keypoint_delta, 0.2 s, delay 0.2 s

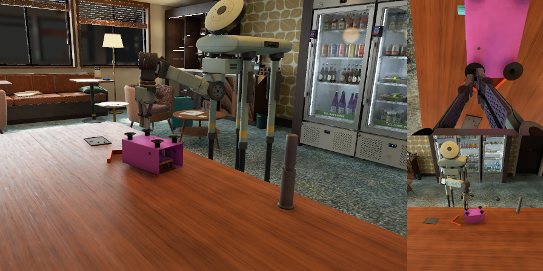R -227 266 1266, -6 100 2, -64 -3 -77, 5. Base. Camera 419, 1 24 97, 100 -2 0

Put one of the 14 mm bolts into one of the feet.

R501508499496499497503499504 B500500500
